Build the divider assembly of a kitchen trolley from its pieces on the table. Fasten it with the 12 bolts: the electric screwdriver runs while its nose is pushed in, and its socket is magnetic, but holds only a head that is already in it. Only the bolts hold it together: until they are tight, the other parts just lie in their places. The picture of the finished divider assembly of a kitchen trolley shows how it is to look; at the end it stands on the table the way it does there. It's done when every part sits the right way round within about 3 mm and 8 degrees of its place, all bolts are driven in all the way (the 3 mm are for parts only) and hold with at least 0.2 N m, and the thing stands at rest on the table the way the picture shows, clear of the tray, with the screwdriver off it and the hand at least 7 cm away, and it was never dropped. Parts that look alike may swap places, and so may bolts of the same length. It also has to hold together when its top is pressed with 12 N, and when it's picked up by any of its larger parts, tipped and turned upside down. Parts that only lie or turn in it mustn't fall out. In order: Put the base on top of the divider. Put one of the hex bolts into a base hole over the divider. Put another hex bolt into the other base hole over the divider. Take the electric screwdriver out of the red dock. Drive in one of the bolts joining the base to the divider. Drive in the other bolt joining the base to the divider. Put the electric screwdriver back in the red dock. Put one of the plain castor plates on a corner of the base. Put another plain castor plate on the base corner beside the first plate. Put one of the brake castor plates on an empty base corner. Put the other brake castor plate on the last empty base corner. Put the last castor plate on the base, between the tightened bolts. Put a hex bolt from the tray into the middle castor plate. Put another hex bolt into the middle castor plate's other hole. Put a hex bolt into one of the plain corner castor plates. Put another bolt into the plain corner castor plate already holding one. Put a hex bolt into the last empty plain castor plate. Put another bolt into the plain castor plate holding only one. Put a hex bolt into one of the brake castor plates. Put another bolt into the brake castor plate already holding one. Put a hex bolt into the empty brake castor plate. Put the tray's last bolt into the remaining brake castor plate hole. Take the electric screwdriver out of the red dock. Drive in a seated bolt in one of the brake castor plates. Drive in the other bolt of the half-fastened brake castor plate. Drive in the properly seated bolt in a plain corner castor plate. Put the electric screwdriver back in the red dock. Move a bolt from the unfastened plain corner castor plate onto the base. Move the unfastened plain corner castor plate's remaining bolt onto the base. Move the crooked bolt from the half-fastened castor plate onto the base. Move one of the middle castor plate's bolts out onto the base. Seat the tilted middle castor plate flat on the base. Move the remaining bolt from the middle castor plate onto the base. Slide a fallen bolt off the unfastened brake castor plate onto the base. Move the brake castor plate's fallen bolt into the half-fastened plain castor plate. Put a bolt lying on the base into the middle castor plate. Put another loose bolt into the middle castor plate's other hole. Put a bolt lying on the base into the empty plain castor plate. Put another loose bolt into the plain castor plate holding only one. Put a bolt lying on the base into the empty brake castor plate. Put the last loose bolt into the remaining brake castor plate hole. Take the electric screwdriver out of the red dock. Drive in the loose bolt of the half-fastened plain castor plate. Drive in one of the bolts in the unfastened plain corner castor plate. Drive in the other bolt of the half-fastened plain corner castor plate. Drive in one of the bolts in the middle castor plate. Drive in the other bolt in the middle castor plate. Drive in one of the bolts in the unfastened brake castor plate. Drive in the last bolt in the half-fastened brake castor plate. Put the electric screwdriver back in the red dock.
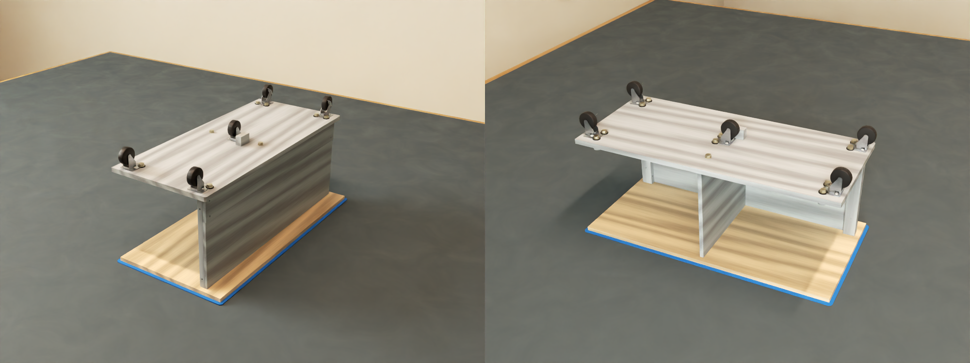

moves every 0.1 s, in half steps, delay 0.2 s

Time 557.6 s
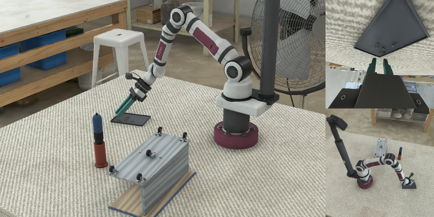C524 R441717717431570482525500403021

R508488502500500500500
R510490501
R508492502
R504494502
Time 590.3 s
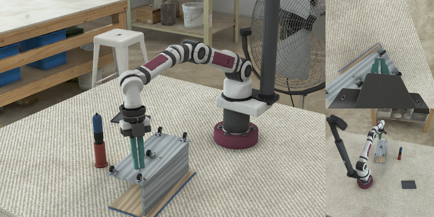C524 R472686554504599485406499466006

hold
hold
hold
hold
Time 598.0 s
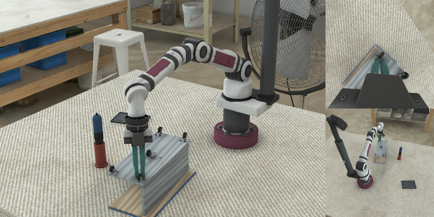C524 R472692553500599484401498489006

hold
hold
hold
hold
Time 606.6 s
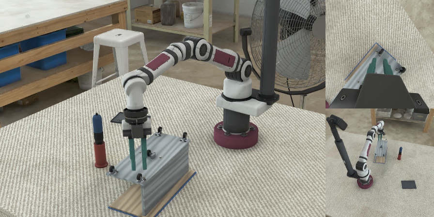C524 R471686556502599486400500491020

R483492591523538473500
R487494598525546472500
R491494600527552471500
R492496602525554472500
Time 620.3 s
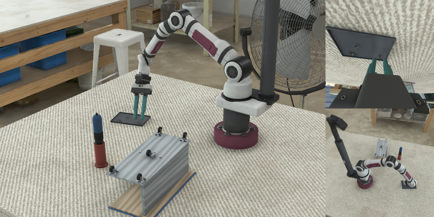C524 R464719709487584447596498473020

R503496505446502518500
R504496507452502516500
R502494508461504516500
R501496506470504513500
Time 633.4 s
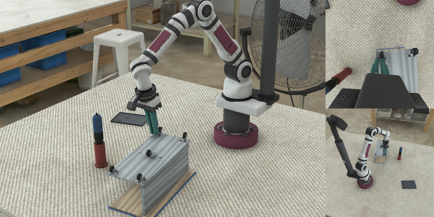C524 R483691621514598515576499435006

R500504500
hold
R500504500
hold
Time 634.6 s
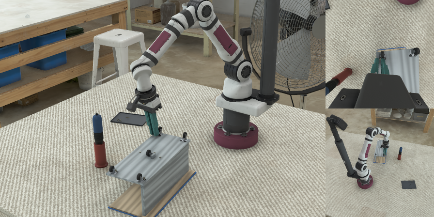C524 R483691621513598516576500434006

hold
R502504499
R502504499500504500500
R502504499500508500500
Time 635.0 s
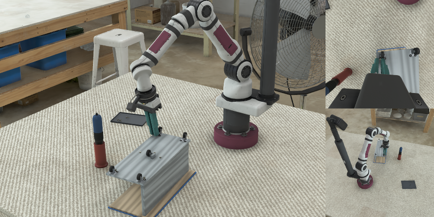C524 R483691621513598516576500434006

R502504499500514500500
R501502502499518498500
R501502502499520498500
R500502500500520500500
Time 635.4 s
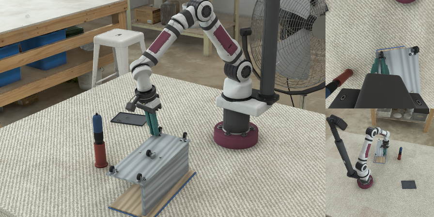C524 R483692621514598515572500430006

R500502500500518500500
R500502500500516500500
R500502500500510500500
hold
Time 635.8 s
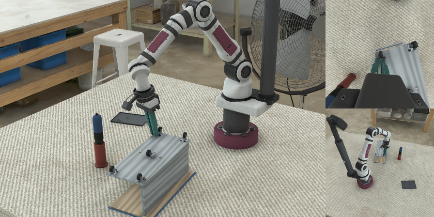C524 R483692621517598513562500421006

hold
hold
hold
hold
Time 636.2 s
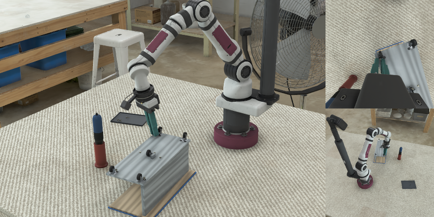C524 R483692621517598512558500419006

hold
hold
hold
hold
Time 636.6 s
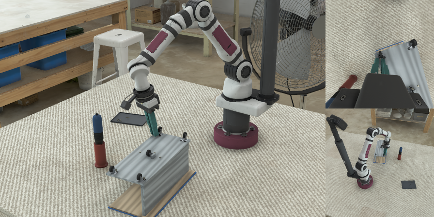C524 R483692621517598512558500419006

hold
hold
hold
hold
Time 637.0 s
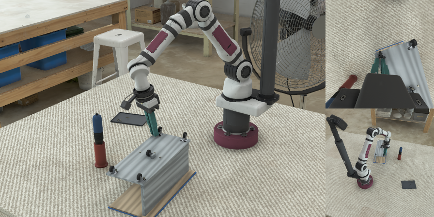C524 R483692621517598512558500419006

hold
hold
hold
hold
hold
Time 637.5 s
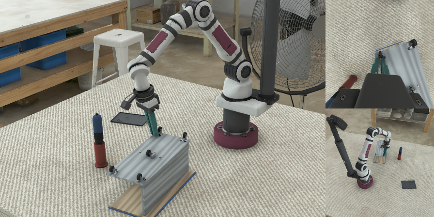C524 R483692621517598512558500419006

hold
hold
hold
hold
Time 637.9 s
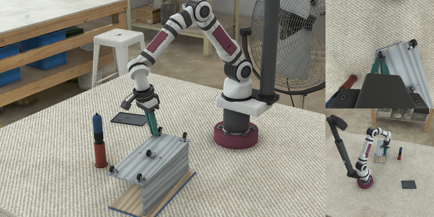C524 R483692621517598512558500419006

hold
hold
hold
hold
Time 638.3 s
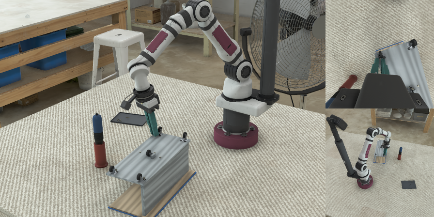C524 R483692621517598512558500419006

hold
hold
hold
hold
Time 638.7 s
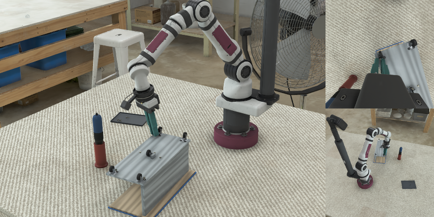C524 R483692621517598512558500419006

hold
hold
hold
hold
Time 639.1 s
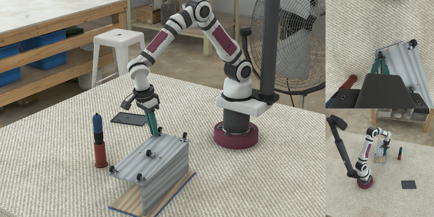C524 R483692621517598512558500419006

hold
hold
hold
hold
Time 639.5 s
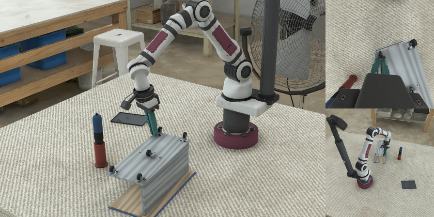C524 R483692621517598512558500419006

hold
R500502500500500500504
hold
hold
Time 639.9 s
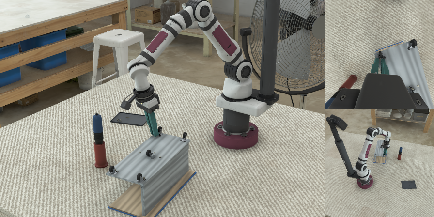C524 R483692621517598512558500419006

R500496500
R500492500
R496482498
R492470498498498501510
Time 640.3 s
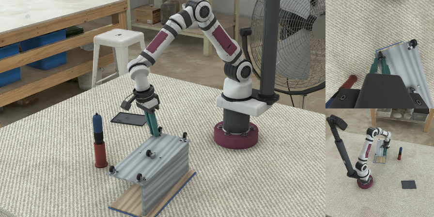C524 R483692621518598512558500419010

R485462502496492498500
R477462509494484497500
R468470521490470494500
R460478535486458492500
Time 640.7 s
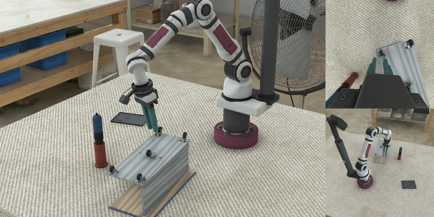C524 R481686621517598511560498420020

R456490548483448491500
R458500559484442493500
R458512568484440493500
R461522576484436493500
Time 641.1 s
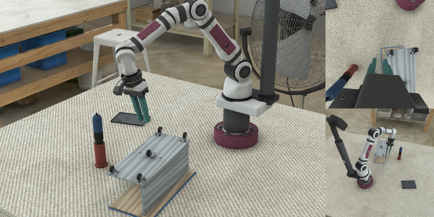C524 R473681628520598507580488441020

R462532582484434493500
R465536587486434492500
R467540591486434492500
R468542592484434493500
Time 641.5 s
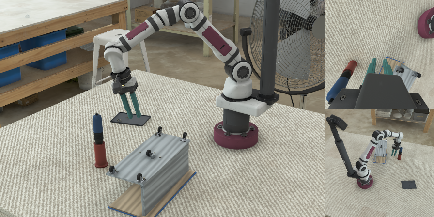C524 R464685643523597505596478484020

R469540594484436496500
R472538595484436496500
R474536596482436497500
R477536596482436497500
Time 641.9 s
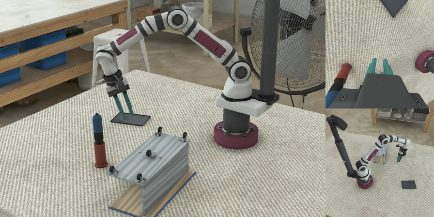C524 R457693663527596505591473533020

R481538599482434497500
R484540600483434498500
R487542602483434498500
R490542603484434500500
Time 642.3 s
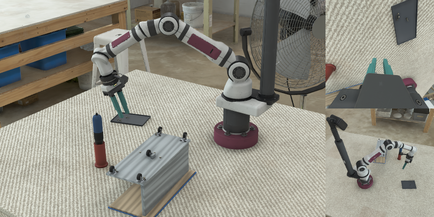C524 R452701683528596504564478573020

R493542603484434500500
R493542601485436502500
R497538592485442502500
R500532581488450503500
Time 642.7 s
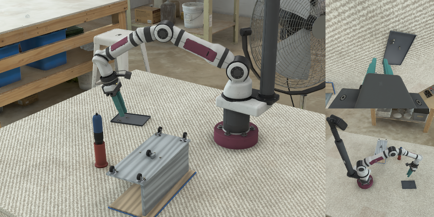C524 R449710705528596504522489597020

R500524560492462502500
R498514536497476502500
R498506517501488502500
hold
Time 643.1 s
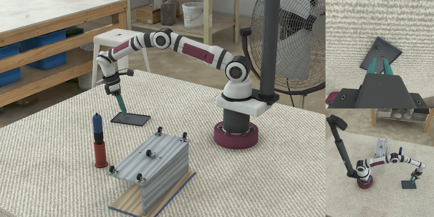C524 R448717721526596504486500599020

hold
hold
hold
R500500500
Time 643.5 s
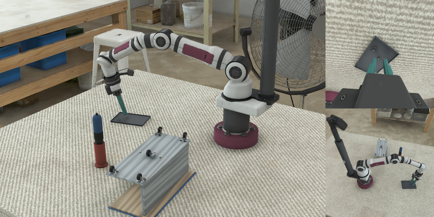C524 R448718723525597506481499598020

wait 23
R500502500
R502506499500502500500
R504510500500504500494
R509514499498506501500
R511518498498504501494
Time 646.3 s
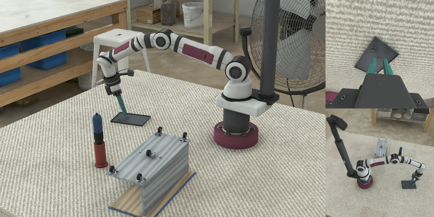C524 R448718723525597506482499598020

R510518497500502500500
R506514499
R502508499
R500504500
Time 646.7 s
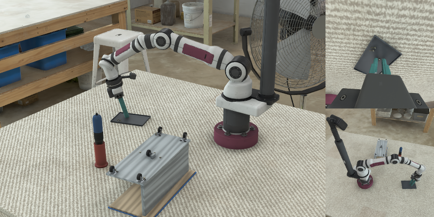C524 R450722723525597504484500599012

R500502500
R500502500500500500496
hold
hold
R501502502500500500497
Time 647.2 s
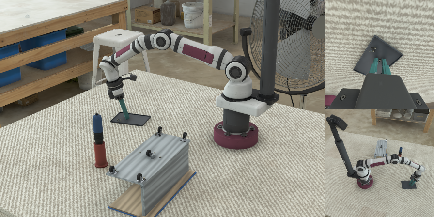C524 R451723723525597504485500599012

hold
hold
R500502500
hold
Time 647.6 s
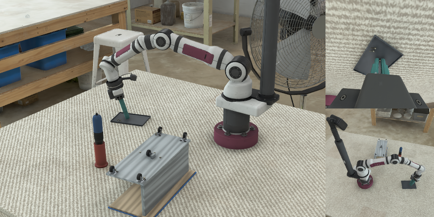C524 R451723723525597504485500599006

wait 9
R500498500
R500496500
R500490500500498500500
R502486499500496500500
R510486497500482500500
R518488494500464500500
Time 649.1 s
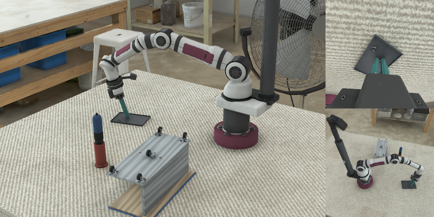C524 R451721723525597504484500599006

R526494489500444500500
R533498485500430500500
R535500484499426498500
R532500484499430498500
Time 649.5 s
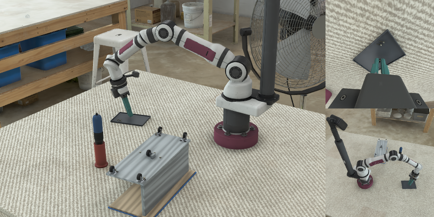C524 R455720721522597512454499589006

R527502487500444500500
R517506490500462500500
R509510495499482498500
R503512498
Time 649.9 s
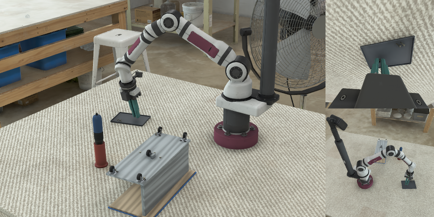C524 R461720718514597521419499559006

R502512499
R500508500500500500500
hold
R500502500
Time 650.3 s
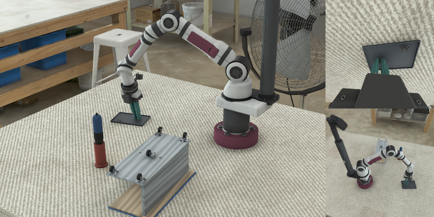C524 R462722717514597521417500555006

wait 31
R500500500500500500507
hold
hold
hold
hold
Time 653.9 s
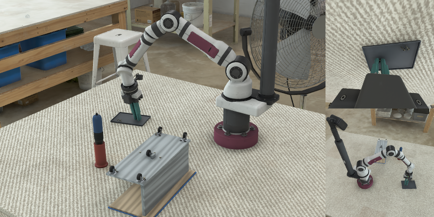C524 R462723717514597521416500555009

R500498500
R500494500
R500488500503500498500
R500484500506500494507
R500482500512498484500
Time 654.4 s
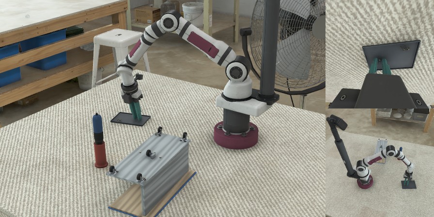C524 R462722717514597521416500555013

R500486500520498475500
R498490501536498466500
R497490502546498460500
R494492501555498459500
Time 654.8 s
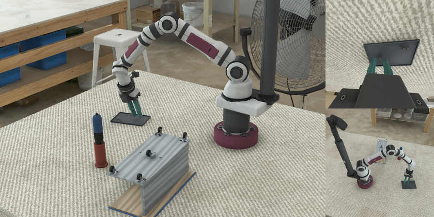C524 R462719717523593530416504554020

R493494500560496463500
R494494494558496469500
R495496491551498477500
R498498492538498485500
